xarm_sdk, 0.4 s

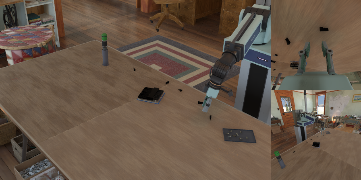R 526 66 56, 16 -18 -97, 75 67 -1, 37. Base. Camera 1781 977 1040, -56 -66 -50, -76 65 -1
arm.set_servo_cartesian([525.8, 65.5, 55.9, -179.7, 14.0, 131.9])
arm.set_gripper_position(332)
base.move(0.0, 0.0, 0.0)

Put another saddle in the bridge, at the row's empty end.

arm.set_servo_cartesian([519.0, 114.7, 28.9, -179.8, 15.2, 133.5])
